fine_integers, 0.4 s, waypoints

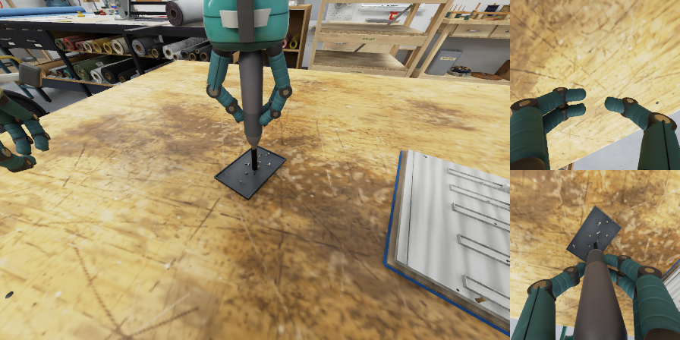R 429 92 151, 9 -1 -100, 29 -96 3, 21, tips 0 -19 143, 12 20 146, -12 19 146. L 300 436 88, -2 1 -100, -66 -75 1, 23, tips 0 21 130, 12 -19 130, -12 -19 130. Base. Head 15 45. Camera 187 21 277, 68 18 -71, 26 -97 0
42894,9247,15088,30835,4601,1343,2106,0,-1865,14344,1151,1979,14554,-1152,1924,14572,29969,43565,8834,29379,-11082,-399,2332,0,2113,12973,1151,-1928,13034,-1152,-1930,13044,0,0,0,2632,7862

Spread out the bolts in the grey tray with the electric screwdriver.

42893,9248,15788,30806,4737,1378,676,0,327,13251,1152,-72,13691,-1151,234,13963,29913,43468,8800,29386,-11099,-410,2303,0,2113,12968,1152,-1855,12969,-1151,-1941,13036,8,36,0,2607,7854
